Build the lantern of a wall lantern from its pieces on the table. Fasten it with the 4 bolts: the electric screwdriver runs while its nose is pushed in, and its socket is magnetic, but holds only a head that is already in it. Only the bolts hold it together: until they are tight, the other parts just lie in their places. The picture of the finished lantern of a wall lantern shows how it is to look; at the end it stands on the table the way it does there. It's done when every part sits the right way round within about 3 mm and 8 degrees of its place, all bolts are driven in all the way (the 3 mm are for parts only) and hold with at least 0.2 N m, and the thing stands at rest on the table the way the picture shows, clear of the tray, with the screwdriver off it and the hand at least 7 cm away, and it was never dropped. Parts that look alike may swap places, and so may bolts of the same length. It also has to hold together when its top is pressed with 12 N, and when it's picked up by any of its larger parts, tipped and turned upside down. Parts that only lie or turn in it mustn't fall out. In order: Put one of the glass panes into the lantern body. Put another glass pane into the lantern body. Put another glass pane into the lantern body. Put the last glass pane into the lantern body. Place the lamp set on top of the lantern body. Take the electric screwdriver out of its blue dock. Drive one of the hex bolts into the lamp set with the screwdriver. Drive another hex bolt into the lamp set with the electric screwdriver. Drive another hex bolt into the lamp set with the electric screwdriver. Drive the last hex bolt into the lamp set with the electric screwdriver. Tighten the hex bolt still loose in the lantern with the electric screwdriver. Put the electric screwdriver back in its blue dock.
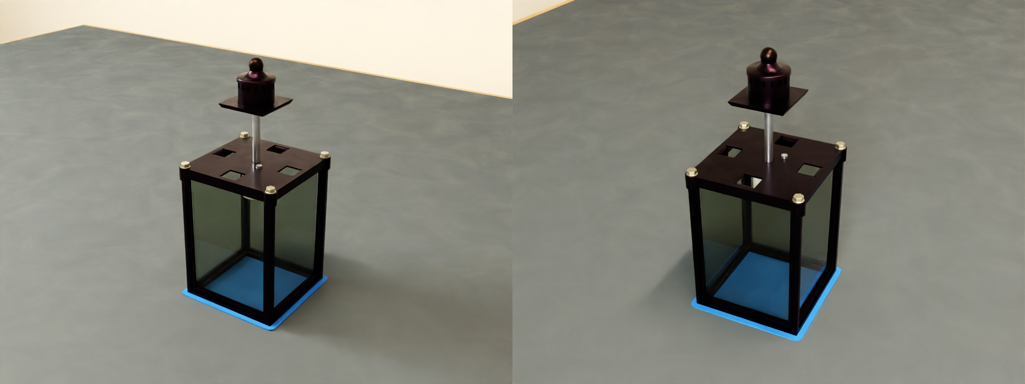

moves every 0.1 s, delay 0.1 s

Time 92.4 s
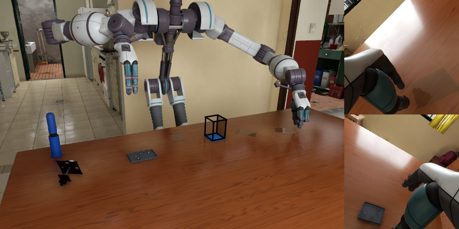C520 R460559502500600500523500403119t521487652i530630654m506630655e354510588 L663622560505600499495501600008t521462653i523422655m509445593e657549699

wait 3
L500503500
L499506500
L499510501
L500511501
L501511501
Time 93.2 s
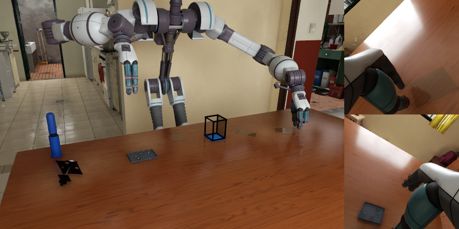C520 R460559502500600500523500403119t521487652i530630654m506630655e354510588 L663623560505600499495501600008t521462653i523422655m509445593e656550698

L501509500
L499506500
L497504500500501500500
L493504500500503500500i500499500
